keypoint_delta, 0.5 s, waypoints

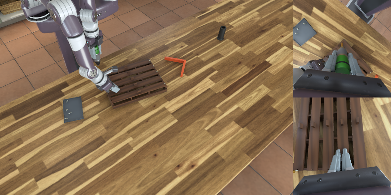R -151 961 844, 46 85 27, 51 0 -86, 8. L -251 827 963, 0 100 0, 49 0 87, 33. Base. Camera 1022, 1 77 63, 100 -1 0

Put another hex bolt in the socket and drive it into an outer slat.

R500500500498500504503500496 L500501500485500472516500527 B500500500
